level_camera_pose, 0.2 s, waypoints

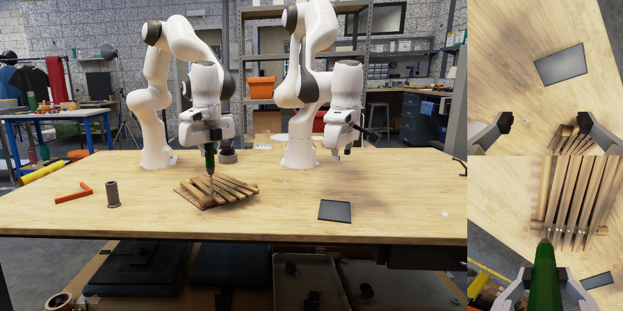R -88 241 940, 0 100 -1, 77 1 64, 29. L 338 256 909, 0 100 1, -65 0 -76, 80. Camera 436, -1 26 96, 100 4 0
R478560485500600499577501564029 L585564477500600501435500424080

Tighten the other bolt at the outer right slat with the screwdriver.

R479559485499600500577500564000
